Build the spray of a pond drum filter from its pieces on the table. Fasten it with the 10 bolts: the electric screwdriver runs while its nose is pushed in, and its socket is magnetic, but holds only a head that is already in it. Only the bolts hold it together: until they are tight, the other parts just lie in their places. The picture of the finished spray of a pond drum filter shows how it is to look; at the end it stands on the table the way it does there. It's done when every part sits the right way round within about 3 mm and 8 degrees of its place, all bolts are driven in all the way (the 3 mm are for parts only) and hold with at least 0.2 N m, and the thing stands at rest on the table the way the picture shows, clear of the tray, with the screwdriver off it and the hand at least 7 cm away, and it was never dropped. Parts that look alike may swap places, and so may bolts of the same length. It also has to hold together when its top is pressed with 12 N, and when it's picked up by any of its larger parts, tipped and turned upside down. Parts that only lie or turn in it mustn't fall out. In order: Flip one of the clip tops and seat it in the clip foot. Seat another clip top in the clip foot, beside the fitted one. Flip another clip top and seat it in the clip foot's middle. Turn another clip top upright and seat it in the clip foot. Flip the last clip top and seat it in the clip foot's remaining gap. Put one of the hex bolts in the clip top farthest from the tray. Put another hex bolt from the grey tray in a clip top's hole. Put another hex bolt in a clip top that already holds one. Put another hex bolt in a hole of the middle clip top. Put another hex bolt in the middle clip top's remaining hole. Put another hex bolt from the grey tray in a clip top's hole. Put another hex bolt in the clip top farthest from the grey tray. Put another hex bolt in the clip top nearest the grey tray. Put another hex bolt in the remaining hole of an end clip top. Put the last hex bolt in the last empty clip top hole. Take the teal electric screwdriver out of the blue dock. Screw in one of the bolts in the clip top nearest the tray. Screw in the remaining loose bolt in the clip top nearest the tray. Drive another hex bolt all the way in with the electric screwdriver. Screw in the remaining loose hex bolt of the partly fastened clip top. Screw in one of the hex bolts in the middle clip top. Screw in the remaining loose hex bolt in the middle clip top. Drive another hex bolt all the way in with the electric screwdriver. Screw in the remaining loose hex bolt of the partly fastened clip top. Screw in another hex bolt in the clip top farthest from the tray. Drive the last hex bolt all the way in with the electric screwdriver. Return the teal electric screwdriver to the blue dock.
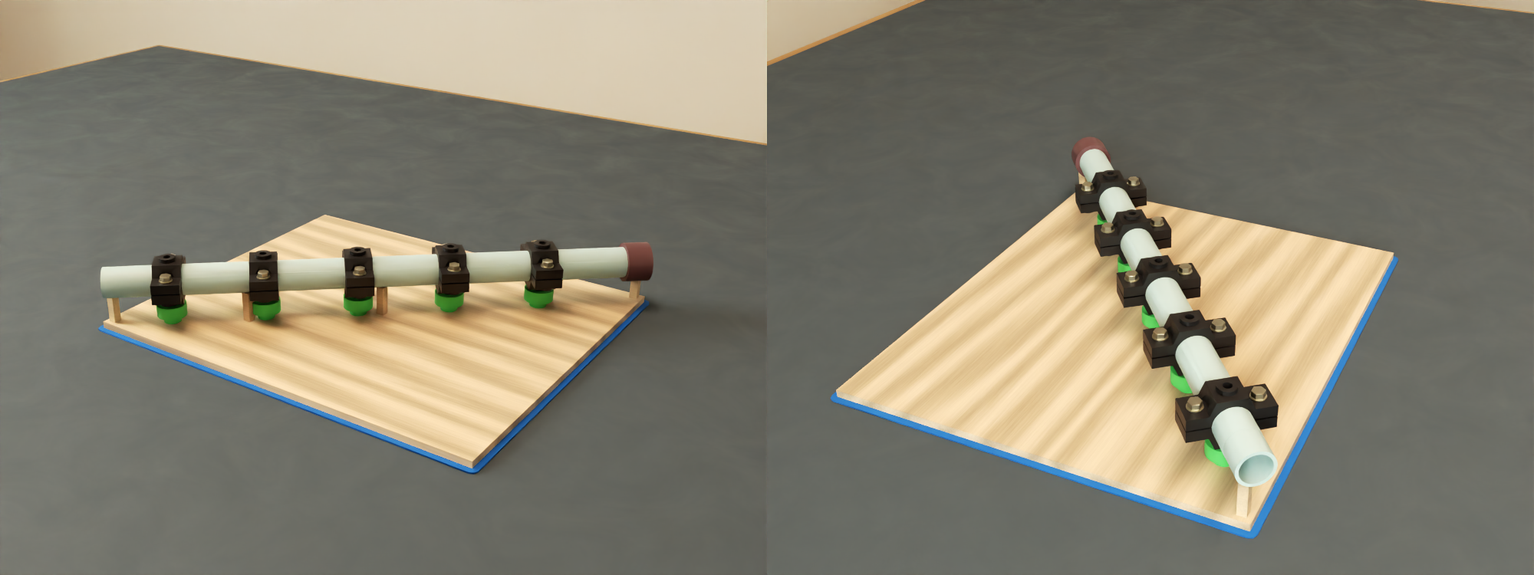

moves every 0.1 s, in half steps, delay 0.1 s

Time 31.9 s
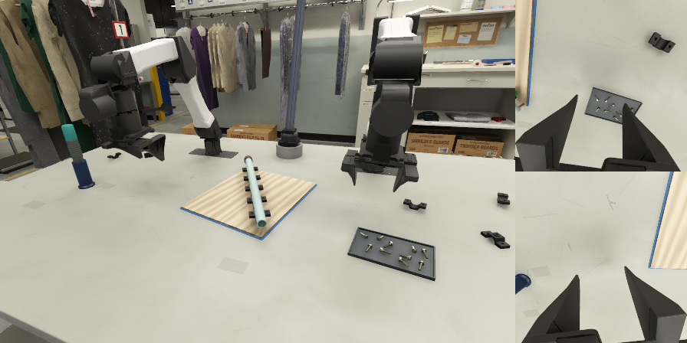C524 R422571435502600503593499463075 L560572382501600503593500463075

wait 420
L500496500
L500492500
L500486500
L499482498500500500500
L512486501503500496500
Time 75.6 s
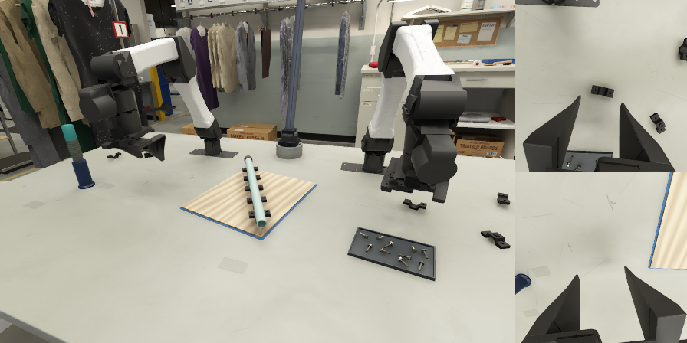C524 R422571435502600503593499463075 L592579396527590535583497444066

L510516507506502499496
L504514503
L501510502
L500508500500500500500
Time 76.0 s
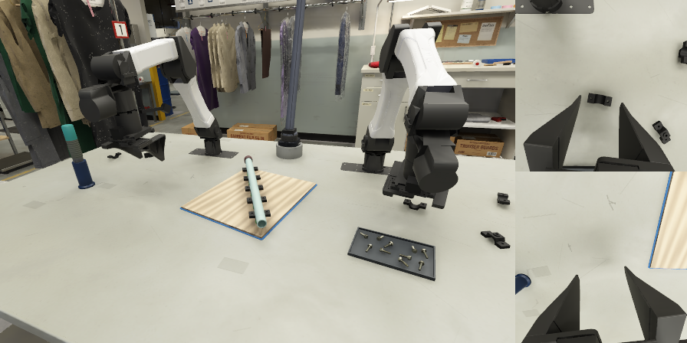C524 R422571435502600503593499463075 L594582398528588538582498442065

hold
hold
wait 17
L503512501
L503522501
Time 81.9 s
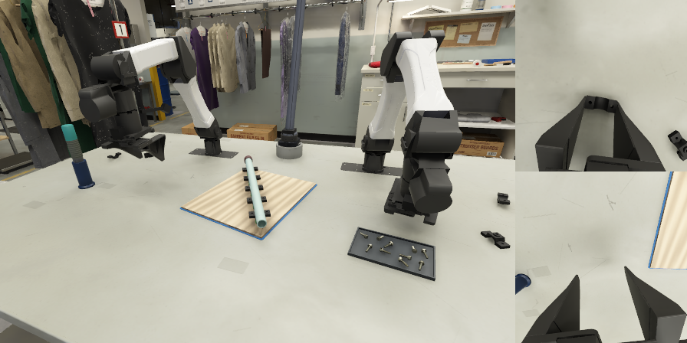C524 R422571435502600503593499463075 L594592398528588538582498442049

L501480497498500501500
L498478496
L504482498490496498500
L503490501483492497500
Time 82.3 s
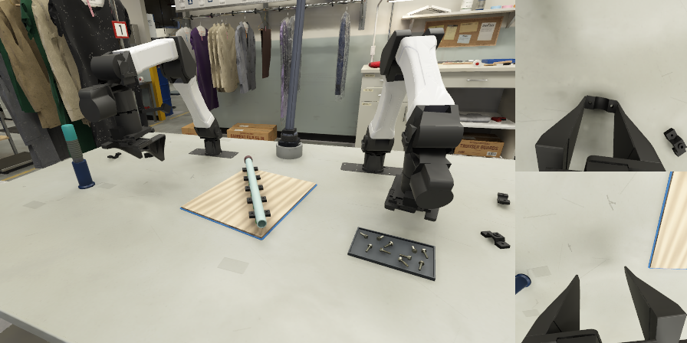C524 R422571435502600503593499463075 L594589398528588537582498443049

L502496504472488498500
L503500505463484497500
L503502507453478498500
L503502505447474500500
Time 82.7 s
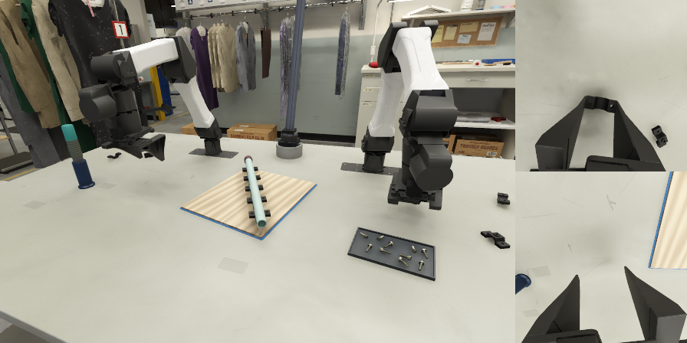C524 R422571435502600503593499463075 L595589399527594521586486452049

L501502506442472503500
L500504504440472504500
L501504506443470507500
L504504503444468508500
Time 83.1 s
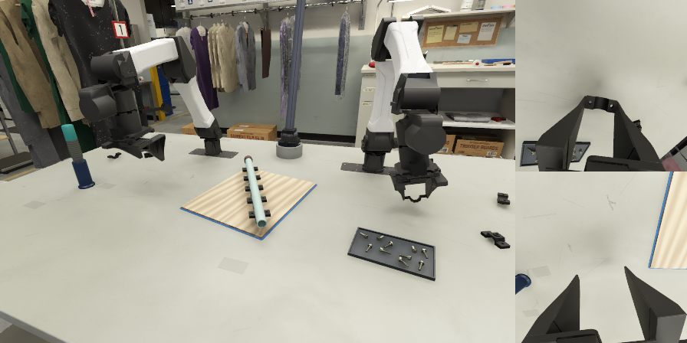C524 R422571435502600503593499463075 L594590399525596491593474474049

L500504500442470512500
L500504500442470514500
L500504500446472517500
L499504498452476516500
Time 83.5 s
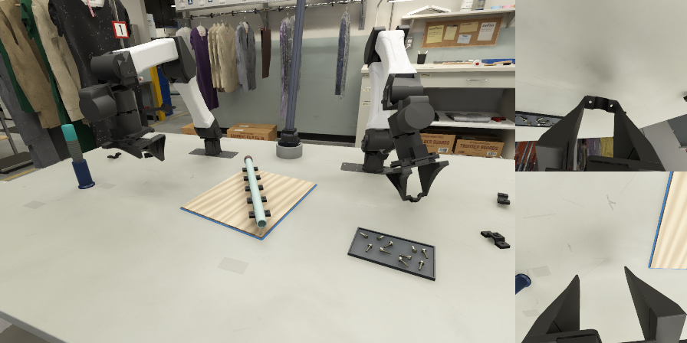C524 R422571435502600503593499463075 L594591399523586455597479508049

L500506500458480515500
L502506499466482512500
L502506499472486511500
L502504499479490508500
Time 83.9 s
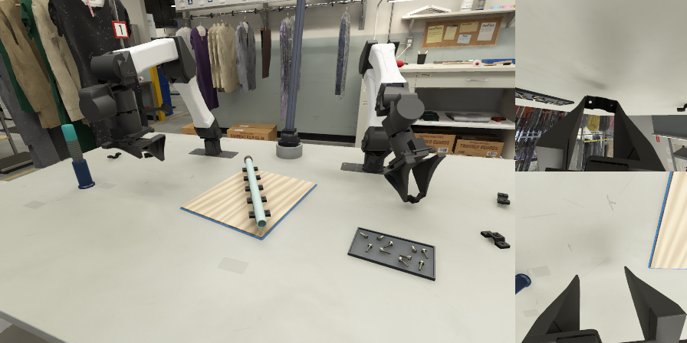C524 R422571435502600503593499463075 L594592398522573435597492525049

L500506500487494506500
L503508501491496504500
L499510503
L499510503500500500500
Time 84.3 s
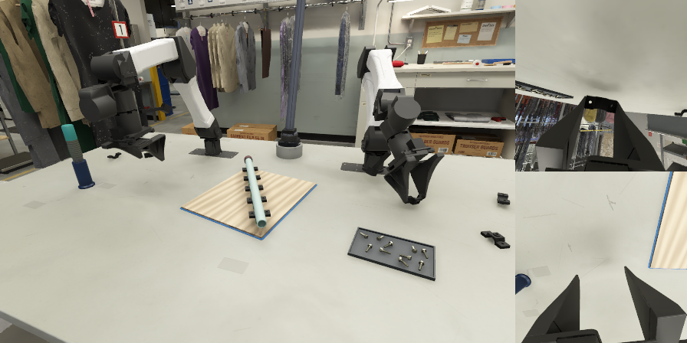C524 R422571435502600503593499463075 L594593398522568430596498528049

L499506503
L501504502
L500502500
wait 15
L500504500
L499510503499500503500
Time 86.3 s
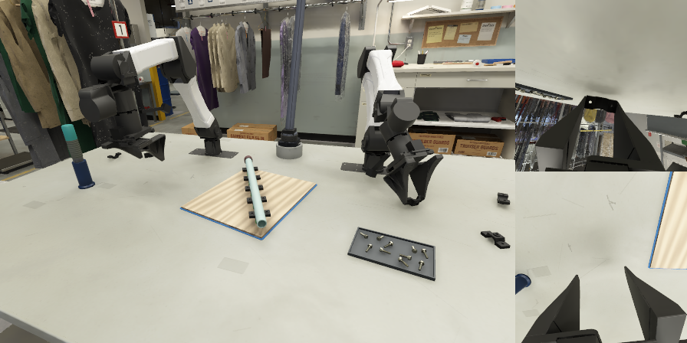C524 R422571435502600503593499463075 L594594398522568430596498528049

L499512503
L499512503500500500514
L500506500
L502504499500498500489
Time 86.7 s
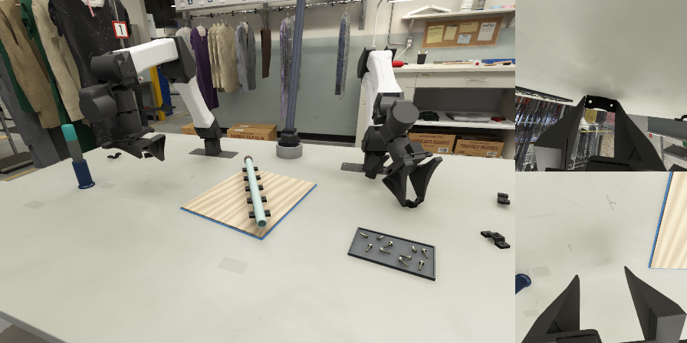C524 R422571435502600503593499463075 L593596399521568430596498528062

hold
hold
hold
L501502502500500500513
hold
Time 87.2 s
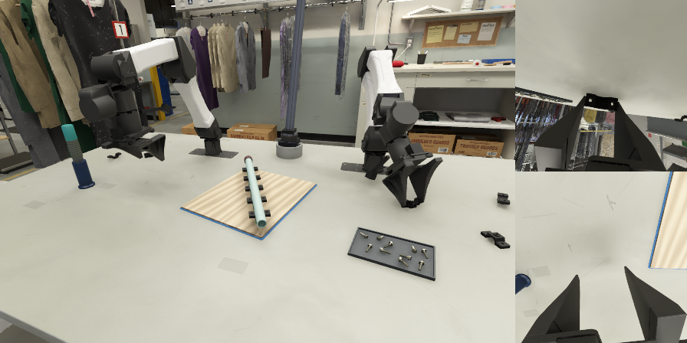C524 R422571435502600503593499463075 L594596398522568430596498528051

L498502501
hold
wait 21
L501502502503500501500
L500496500509500500500
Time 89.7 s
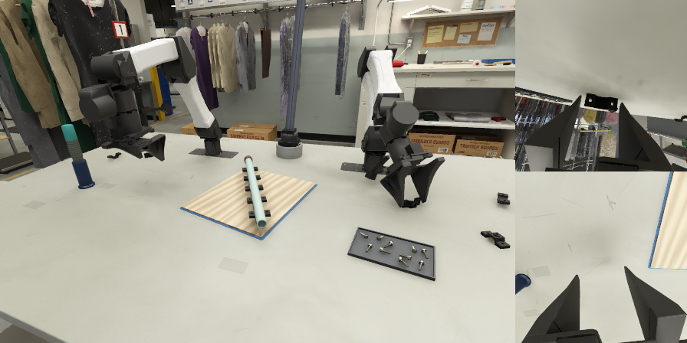C524 R422571435502600503593499463075 L594596398522568430596498528064

L498490501518502500500
L498488496526502503500
L499490498536502505500
L499492498544500508500
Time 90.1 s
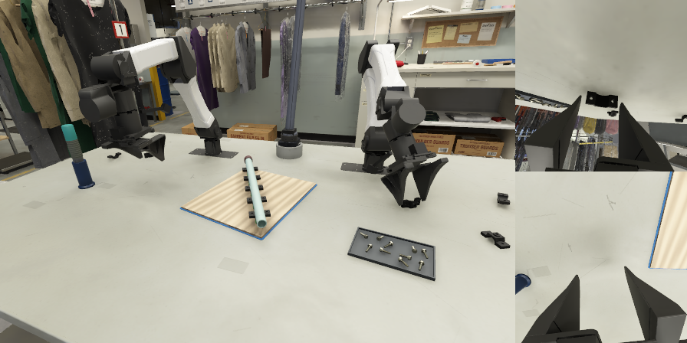C524 R422571435502600503593499463075 L593595399520578440596496527064

L499494498550500512500
L499494498552498513500
L500494500552498513500
L498494501553498515500
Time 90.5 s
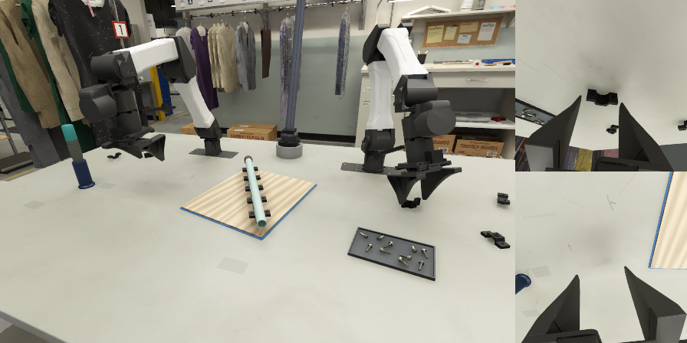C524 R422571435502600503593499463075 L593593399513595471596494526064

L500494500553498515500
L500494500552498513500
L500494500551498514500
L499496498548498513500
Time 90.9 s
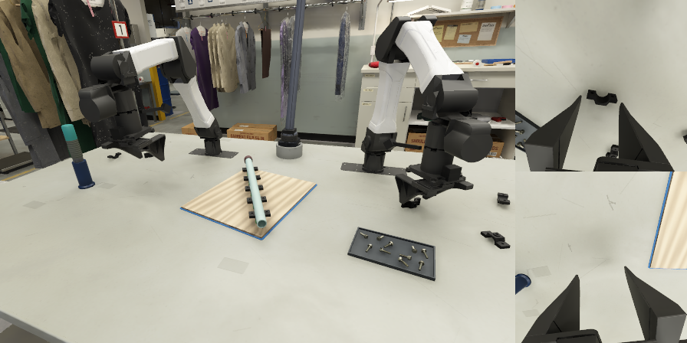C524 R422571435502600503593499463075 L593592400504600507597495526064

L501498497543498511500
L501500497536500510500
L501498497528500509500
L501500497523498507500
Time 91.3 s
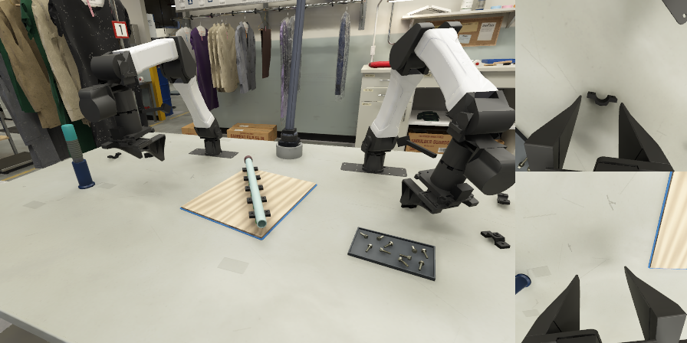C524 R422571435502600503593499463075 L593591400496594535597495525064

L501500497516498506500
L501500497511500506500
L501500497508500503500
L499502498505500502500
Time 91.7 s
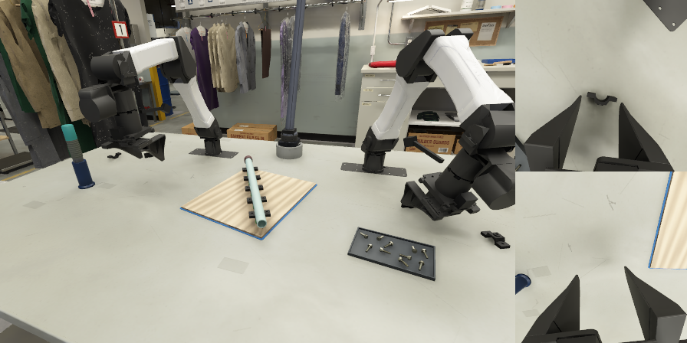C524 R422571435502600503593499463075 L593591399493589544597496525064

hold
hold
hold
L500500500
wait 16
L499502503503500501500
L498508505504504498500
L499512507504504498500
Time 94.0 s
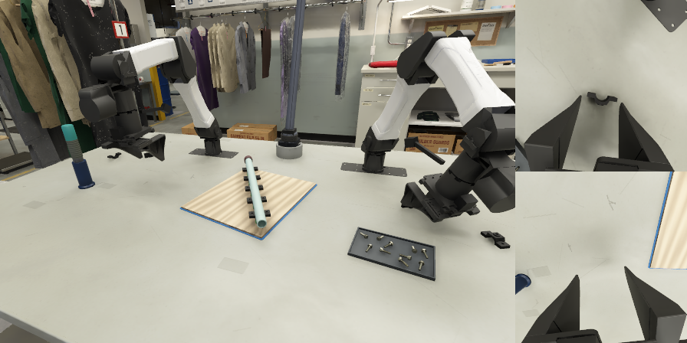C524 R422571435502600503593499463075 L593591399493589546597495525064

L499514507
L498512505503500501500
hold
hold
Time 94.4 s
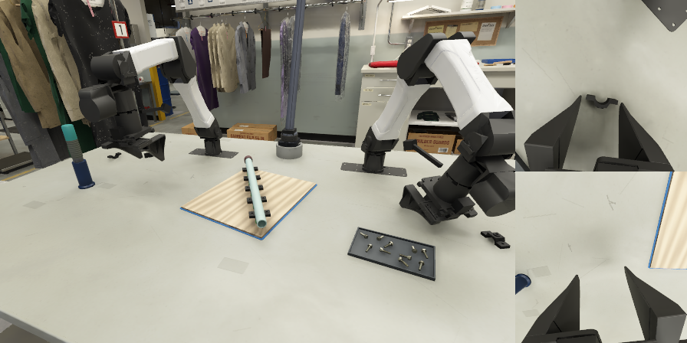C524 R422571435502600503593499463075 L593593400493588547597495524064

L498504501500502500482
hold
hold
L498504501502500499495
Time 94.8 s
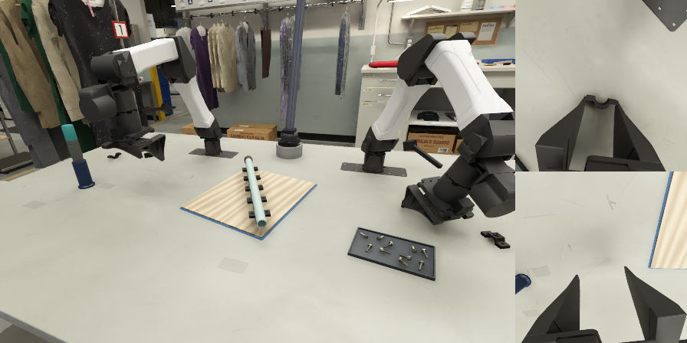C524 R422571435502600503593499463075 L593593400494588547597494524049

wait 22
L500496500500500500500
L499488498
L499480498
L501476497497500499500
L499482498492502497500
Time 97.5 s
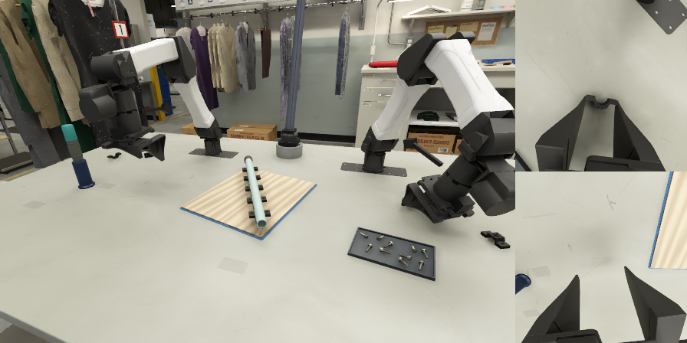C524 R422571435502600503593499463075 L593591400494588547597494524049

L502490499486502493500
L501496502476504491500
L499498503468506488500
L501498502458508486500
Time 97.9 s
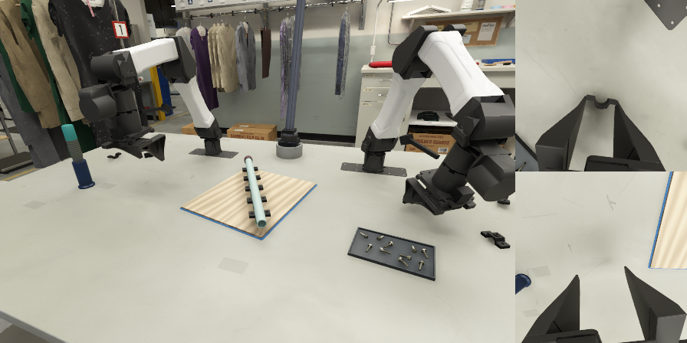C524 R422571435502600503593499463075 L593590400498592539597493523049

L501498502451508485500
L502496499447506485500
L502496499447504485500
L502498499445502486500
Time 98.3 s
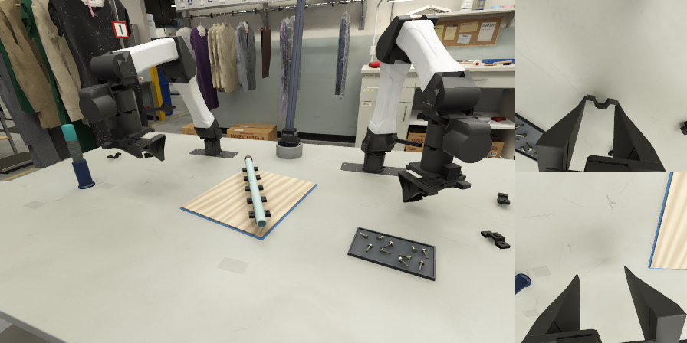C524 R422571435502600503593499463075 L593589400508599508597490520049

L500498500446502488500
L501496497445502491500
L501496497444500493500
L501496497446498494500
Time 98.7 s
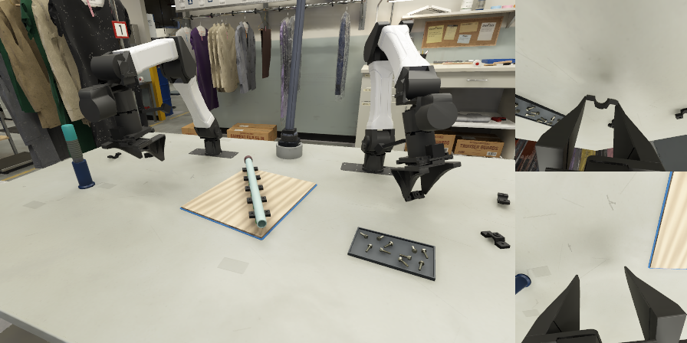C524 R422571435502600503593499463075 L593589399517592465597490523049

L499500498452498496500
L499502498457498498500
L500508500464498499500
L500512500473498499500
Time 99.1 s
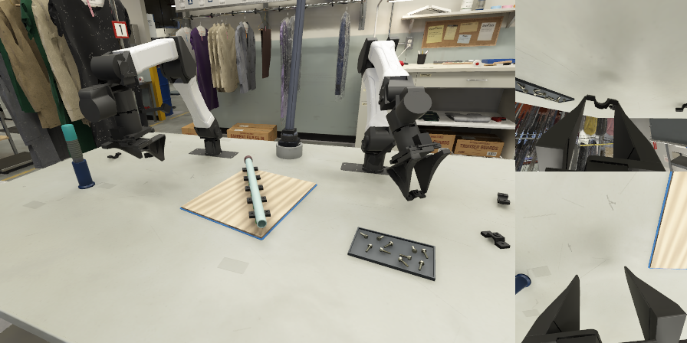C524 R422571435502600503593499463075 L593589398520575437596496526049

L500518500482498500500
L501520502489498501500
L502520504
L500516504500500500500
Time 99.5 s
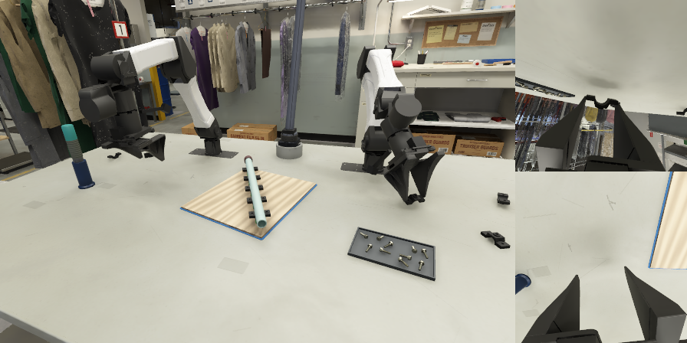C524 R422571435502600503593499463075 L593592397521568430596499527049

L498510501
L500506500
L501506502
L501504502
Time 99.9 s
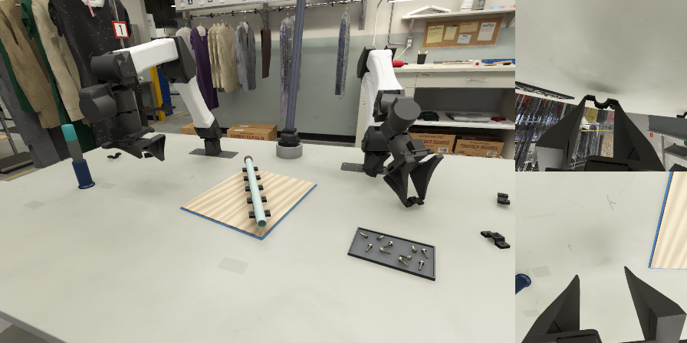C524 R422571435502600503593499463075 L593594398521568430596499527049

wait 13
L500504500
L502508499501498502500
L503512501
L502512499
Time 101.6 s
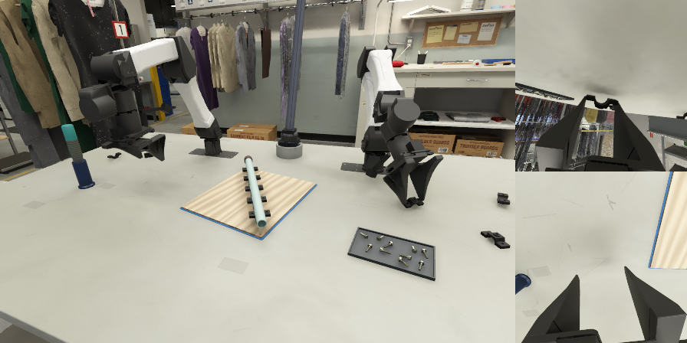C524 R422571435502600503593499463075 L593594398521568430596499527049

L503510501499500498514
L500506500
L501504502500500500507
L500502500
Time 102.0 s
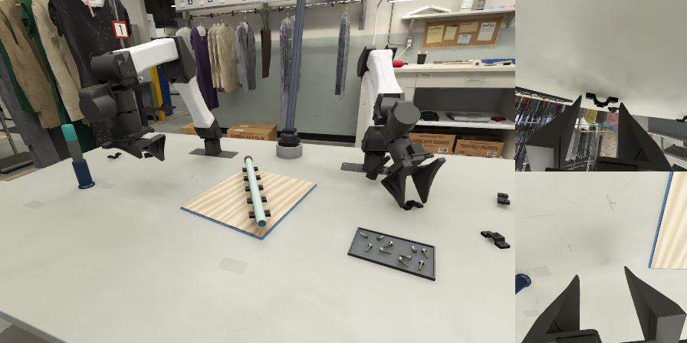C524 R422571435502600503593499463075 L594596398521568430596499527063

L498502501500500500500
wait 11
L500500500503500501500
L500494500507500501500
L497488499514502502500
L499484498525500506500
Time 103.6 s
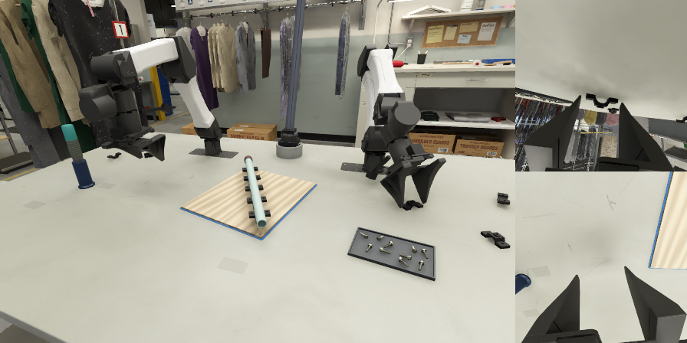C524 R422571435502600503593499463075 L594596398521570432596498527065

L499488498533500509500
L500494500537500509500
L499498503537500509500
L498498501533500509500
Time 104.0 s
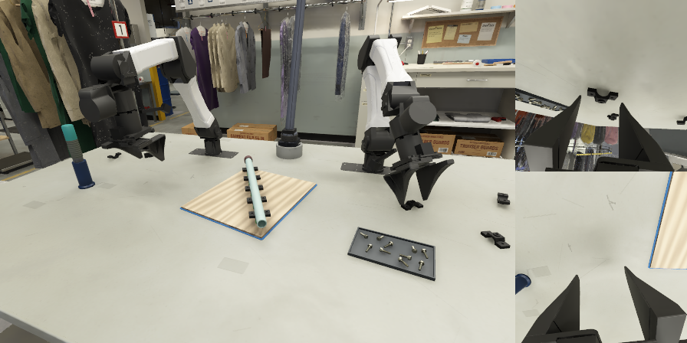C524 R422571435502600503593499463075 L593594398517583448596498527065

L499498498528500507500
L499498498522500505500
L501500497516500506500
L502500499511500504500
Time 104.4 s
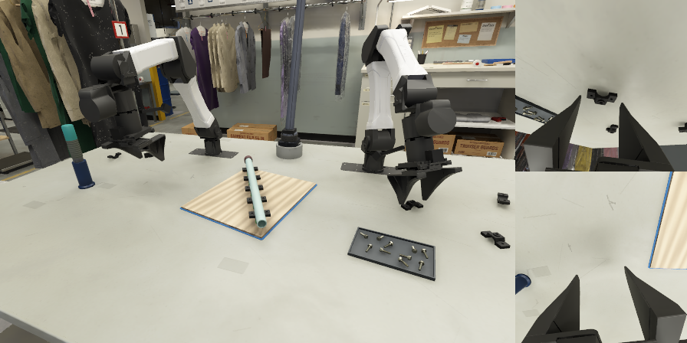C524 R422571435502600503593499463075 L593594399513593466596497527065

L501500497507500501500
L499498498505500502500
hold
hold
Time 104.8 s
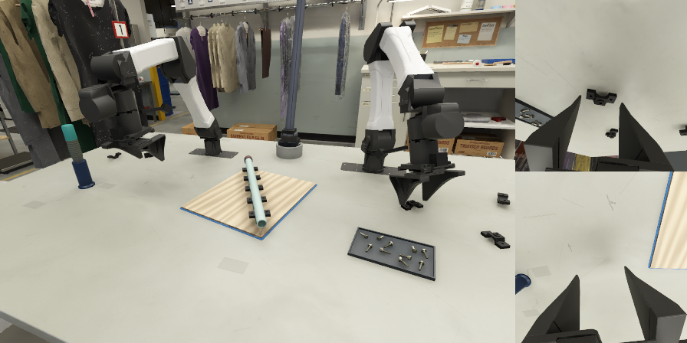C524 R422571435502600503593499463075 L593594399511595471596497527065

L499500498
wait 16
L499502498
L497508499501502497500
L499512498
L497514499500502500500
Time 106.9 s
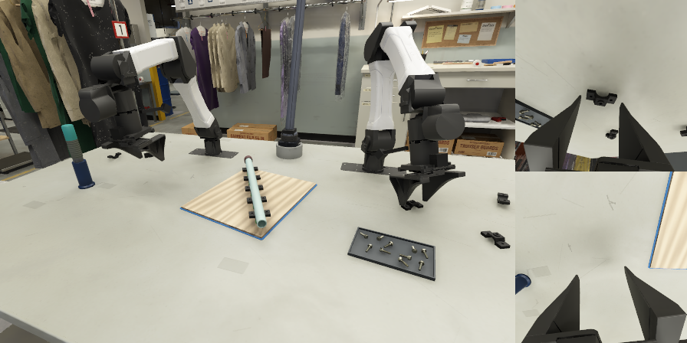C524 R422571435502600503593499463075 L593595399511595472596496527065

L498512501
hold
hold
L499504503500500500481
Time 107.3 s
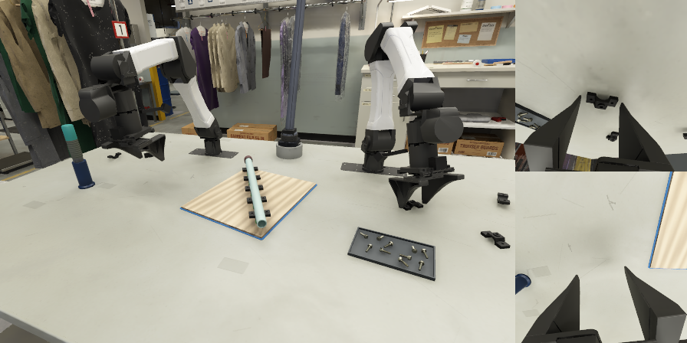C524 R422571435502600503593499463075 L593596399511595471596497526065

hold
hold
L498502501502502499495
hold
hold
L498502501501500502500
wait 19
L498498501
L499490498500500500500
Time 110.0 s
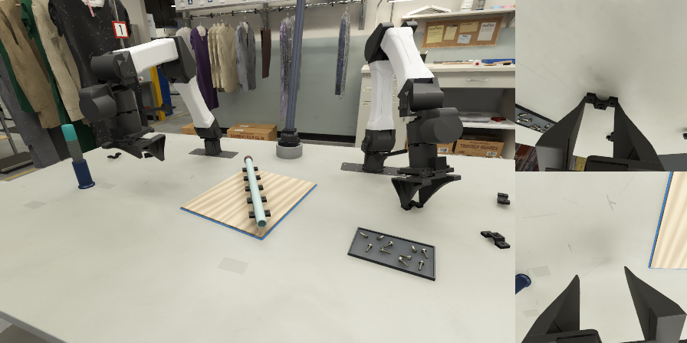C524 R422571435502600503593499463075 L593596399511595471596497526049

L498482496
L500476496497500499500
L497474493
L492474488500500500500
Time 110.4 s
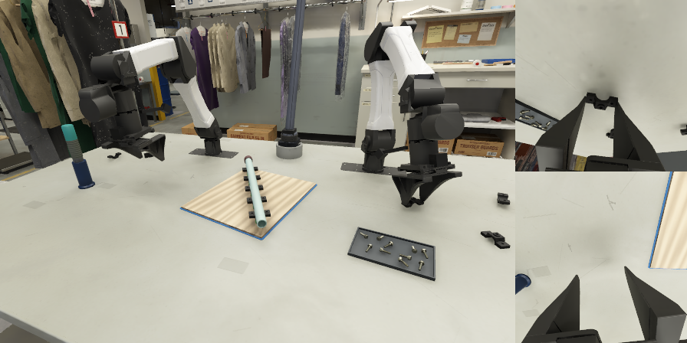C524 R422571435502600503593499463075 L593593399512595472596496526049

L480470476
L467466462
L452464450500502500500
L436462439502504499500
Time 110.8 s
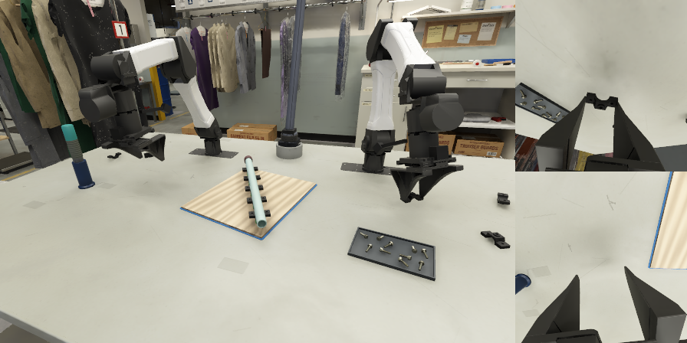C524 R422571435502600503593499463075 L588587393511595472597496526049

L422464437502504499500
L414468439
L408472446501502497500
L403476453501504497500
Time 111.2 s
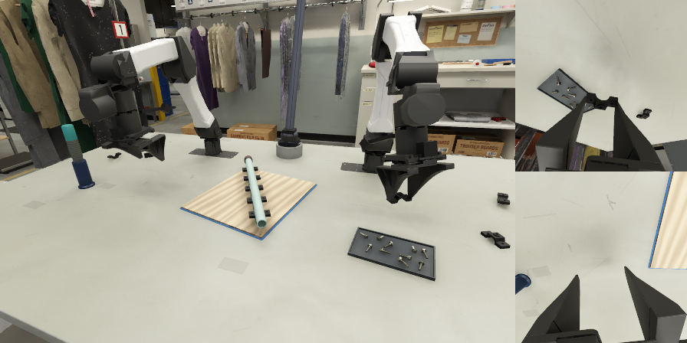C524 R422571435502600503593499463075 L573580381511595472597496523049

L398480462
L395484470500504500500
L392488478499504498500
L389494484499504498500
